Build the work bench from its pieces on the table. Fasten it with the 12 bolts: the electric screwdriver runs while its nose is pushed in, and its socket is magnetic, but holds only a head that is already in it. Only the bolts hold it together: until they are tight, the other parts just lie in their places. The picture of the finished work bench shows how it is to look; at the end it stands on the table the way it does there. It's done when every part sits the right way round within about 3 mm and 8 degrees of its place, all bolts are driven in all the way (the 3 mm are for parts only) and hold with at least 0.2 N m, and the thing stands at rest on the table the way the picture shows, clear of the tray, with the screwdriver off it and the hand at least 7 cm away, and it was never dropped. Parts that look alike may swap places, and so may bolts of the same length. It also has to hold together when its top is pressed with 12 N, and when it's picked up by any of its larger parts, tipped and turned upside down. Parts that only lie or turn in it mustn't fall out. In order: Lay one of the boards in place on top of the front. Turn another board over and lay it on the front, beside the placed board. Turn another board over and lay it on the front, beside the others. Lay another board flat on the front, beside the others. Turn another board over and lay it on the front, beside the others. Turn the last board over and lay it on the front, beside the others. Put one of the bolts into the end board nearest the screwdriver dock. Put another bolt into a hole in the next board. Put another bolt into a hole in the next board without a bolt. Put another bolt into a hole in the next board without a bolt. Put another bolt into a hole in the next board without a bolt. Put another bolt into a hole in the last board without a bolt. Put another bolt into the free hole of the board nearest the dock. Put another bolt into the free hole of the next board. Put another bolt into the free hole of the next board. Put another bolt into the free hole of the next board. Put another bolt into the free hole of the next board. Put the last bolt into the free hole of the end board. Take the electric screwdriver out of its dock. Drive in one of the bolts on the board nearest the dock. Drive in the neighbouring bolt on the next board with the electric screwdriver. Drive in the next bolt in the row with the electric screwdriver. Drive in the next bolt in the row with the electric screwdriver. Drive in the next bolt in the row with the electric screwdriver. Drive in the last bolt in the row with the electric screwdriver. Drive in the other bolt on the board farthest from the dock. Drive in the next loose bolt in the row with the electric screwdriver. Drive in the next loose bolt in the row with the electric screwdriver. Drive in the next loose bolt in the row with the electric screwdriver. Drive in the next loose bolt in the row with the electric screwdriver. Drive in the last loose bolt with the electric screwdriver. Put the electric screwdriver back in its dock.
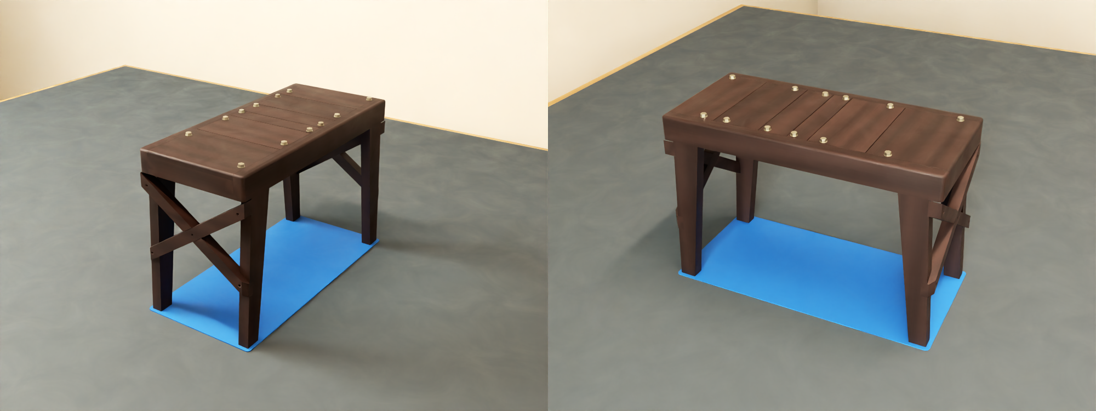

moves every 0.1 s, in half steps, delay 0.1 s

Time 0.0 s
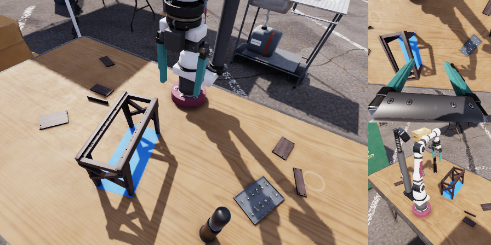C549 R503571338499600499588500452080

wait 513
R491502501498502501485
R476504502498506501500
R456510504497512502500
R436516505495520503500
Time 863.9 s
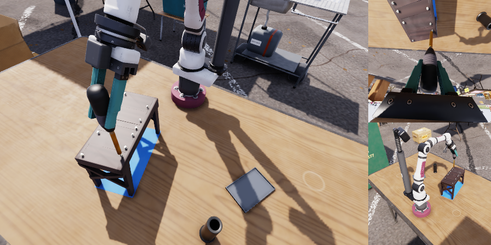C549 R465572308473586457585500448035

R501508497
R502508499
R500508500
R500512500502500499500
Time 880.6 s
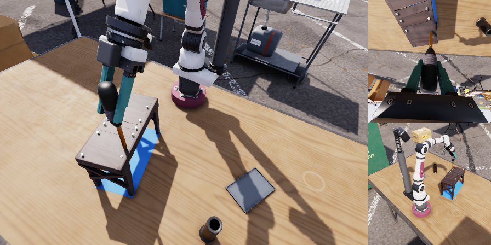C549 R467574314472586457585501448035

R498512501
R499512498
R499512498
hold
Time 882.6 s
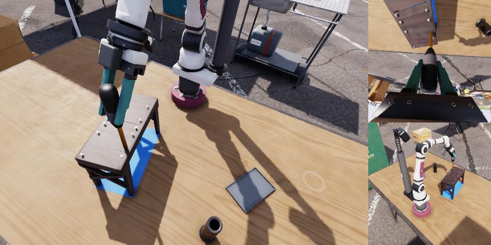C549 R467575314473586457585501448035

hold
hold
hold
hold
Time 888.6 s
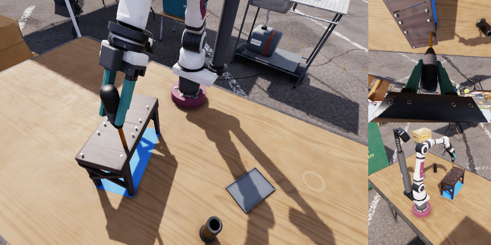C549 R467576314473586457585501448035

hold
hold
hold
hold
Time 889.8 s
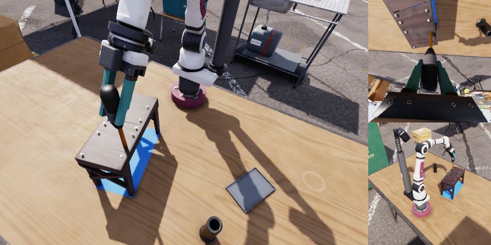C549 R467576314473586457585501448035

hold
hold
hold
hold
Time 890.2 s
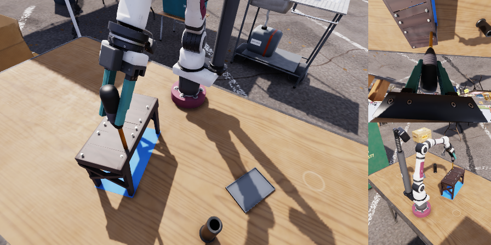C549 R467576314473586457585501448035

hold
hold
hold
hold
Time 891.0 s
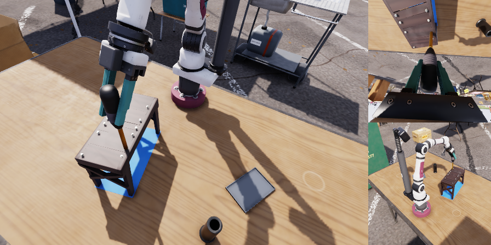C549 R467576314473586457585501448035

hold
hold
hold
hold
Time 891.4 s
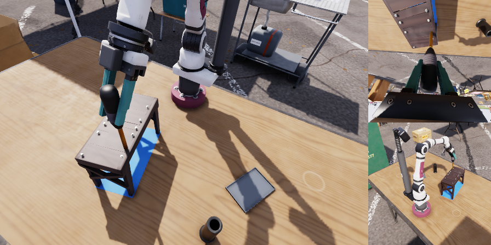C549 R467576314473586457585501448035

hold
hold
hold
hold
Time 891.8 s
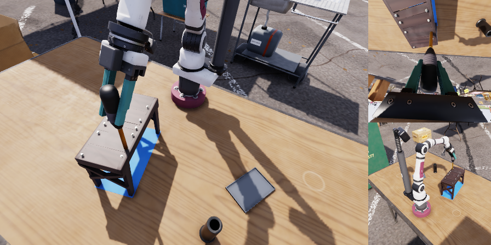C549 R467576314473586457585501448035

hold
hold
hold
hold
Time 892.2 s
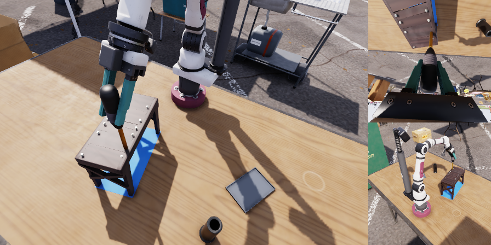C549 R467576314473586456585501448035

hold
hold
hold
hold
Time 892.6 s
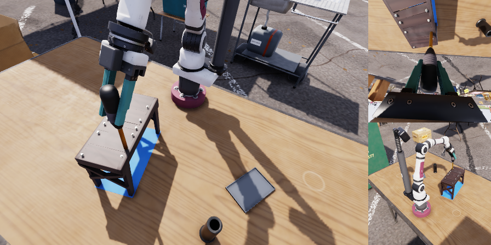C549 R467576314473586456585501448035

hold
hold
hold
hold
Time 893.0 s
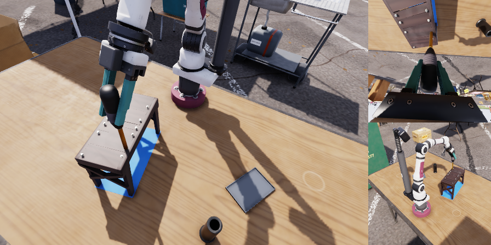C549 R467576314473586456585501448035

hold
hold
hold
hold
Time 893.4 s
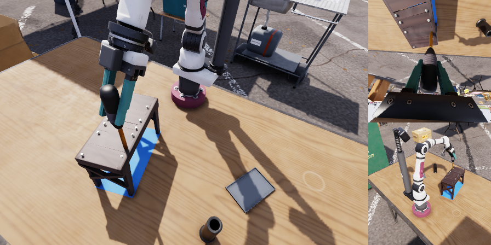C549 R467576314473586456585501448035

hold
hold
hold
hold
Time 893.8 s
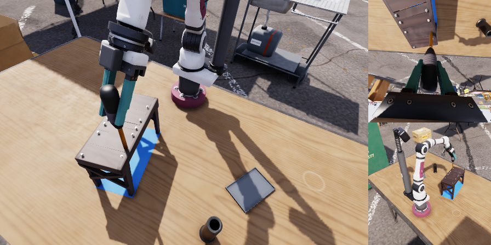C549 R467576314473586456585501448035

hold
hold
hold
hold
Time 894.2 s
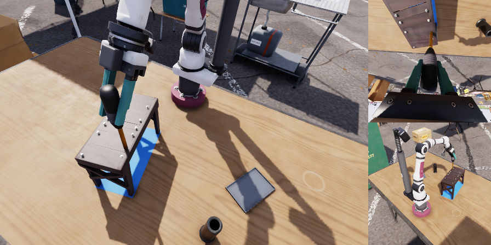C549 R467576314473586456585501448035

hold
hold
hold
hold
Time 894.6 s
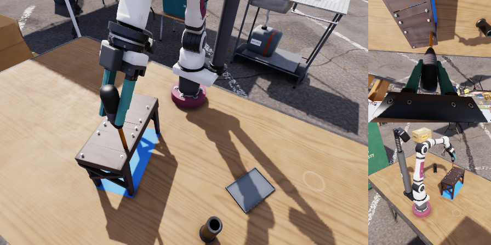C549 R467576314473586456585501448035

hold
hold
hold
hold
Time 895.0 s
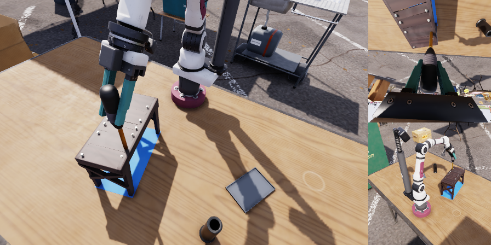C549 R467576314473586456585501448035

hold
hold
hold
hold
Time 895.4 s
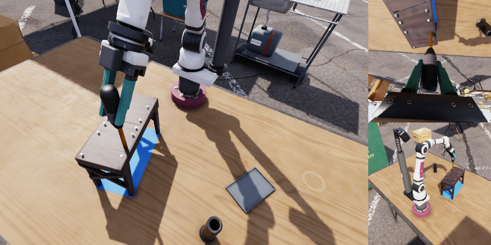C549 R467576314473586456585501448035

hold
hold
hold
hold
hold
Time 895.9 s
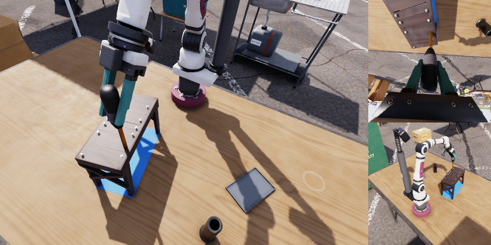C549 R467576314473586456585501448035

hold
hold
hold
hold
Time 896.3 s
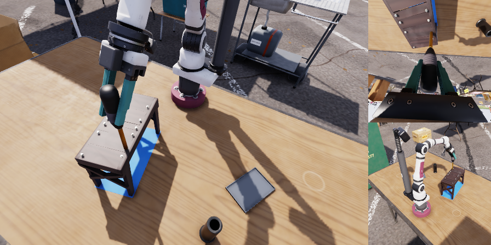C549 R467576314473586456585501448035

hold
hold
hold
hold
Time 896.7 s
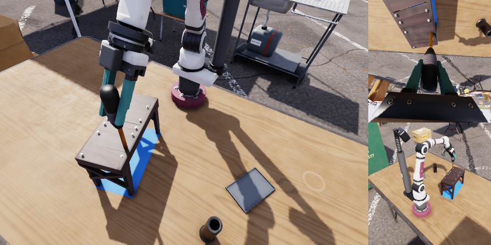C549 R467576314473586456585501448035

hold
hold
hold
hold
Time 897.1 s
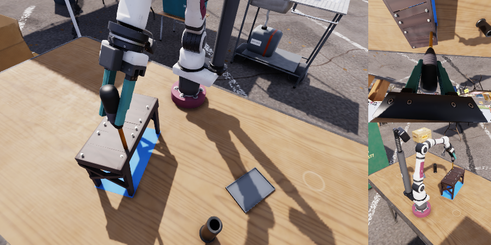C549 R467576314473586456585501448035

hold
hold
hold
hold
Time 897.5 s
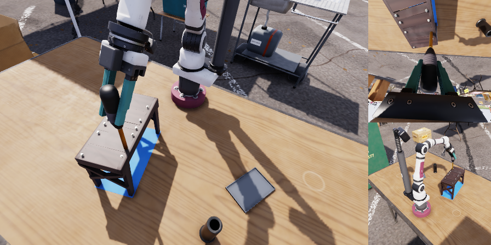C549 R467576314473586456585501448035

hold
hold
hold
hold
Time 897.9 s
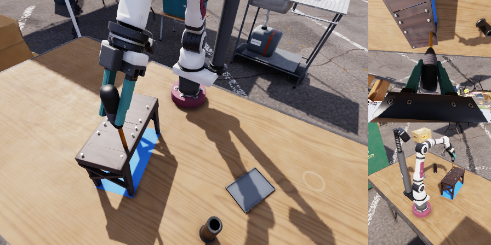C549 R467576314473586456585501448035

hold
hold
hold
hold
hold
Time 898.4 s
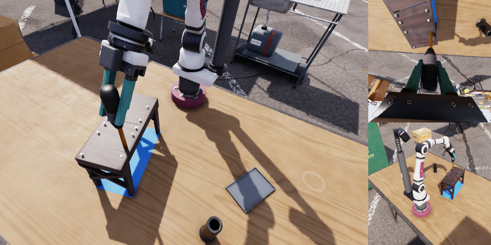C549 R467576314473586456585501448035

hold
hold
hold
hold
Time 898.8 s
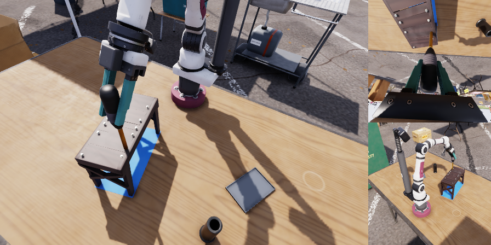C549 R467576314473586456585501448035

hold
hold
hold
hold
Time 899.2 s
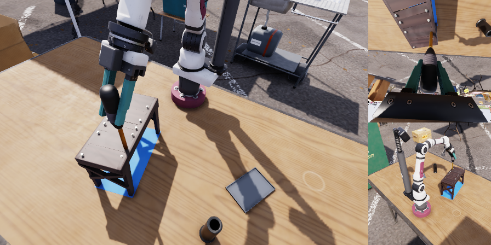C549 R467576314473586456585501448035

hold
hold
hold
hold
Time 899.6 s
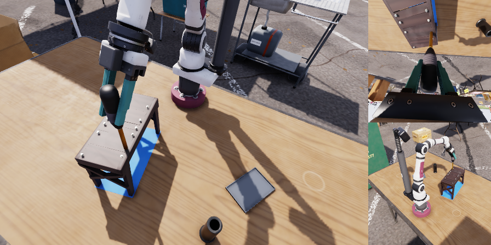C549 R467576314473586456585501448035

hold
hold
hold
hold
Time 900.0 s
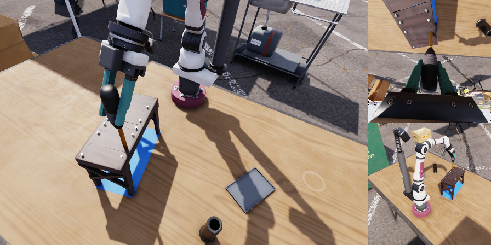C549 R467576314473586456585501448035

hold
hold
hold
hold
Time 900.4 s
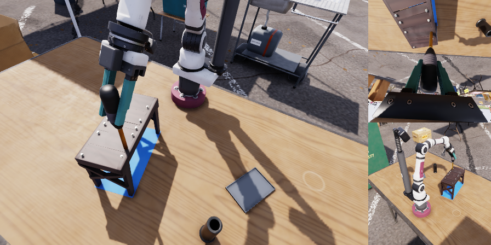C549 R467576314473586456585501448035

hold
hold
hold
hold
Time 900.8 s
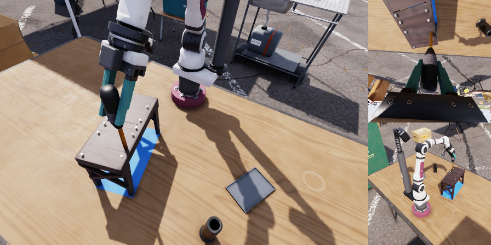C549 R467576314473586456585501448035

hold
hold
hold
R501506497
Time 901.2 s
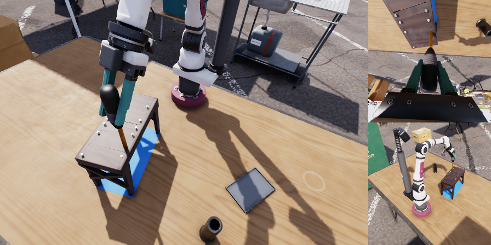C549 R467576314473586456585501448035

R500502496
R499496498
R499494498
R499496498
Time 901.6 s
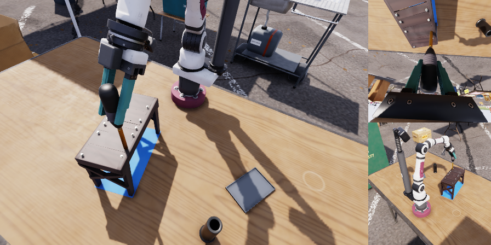C549 R467575314473586457585501448035

R500492500
R501484502
R504478511
R509484532
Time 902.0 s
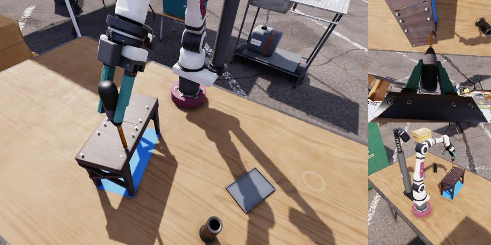C549 R468572315473586456585501448035

R511490544
R512496546
R509498536
R504498519
